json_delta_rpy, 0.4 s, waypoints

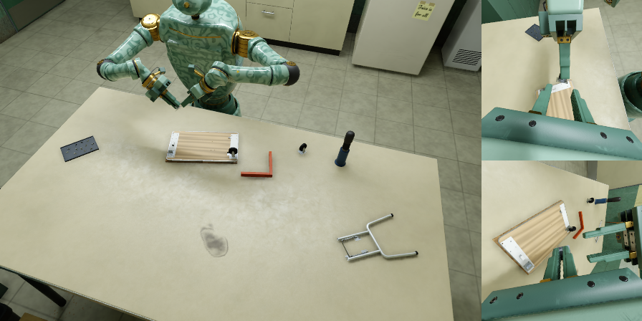R 515 52 958, 3 76 -65, -13 65 75, 7. L 517 109 989, 11 -67 -73, -95 14 -27, 37. Base. Camera 1450 644 1854, -62 -20 -76, -31 95 1

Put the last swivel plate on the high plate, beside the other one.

{"right": {"position": {"x": 5.1, "y": -7.9, "z": -31.6}, "rotation": {"roll": -13.0, "pitch": 16.7, "yaw": -18.8}, "grip": 0.00}, "left": {"position": {"x": -55.2, "y": 107.6, "z": 17.6}, "rotation": {"roll": 8.6, "pitch": 9.1, "yaw": 20.1}}, "base": {"forward": 0.0, "left": 0.1, "turn_left": 0.0}}
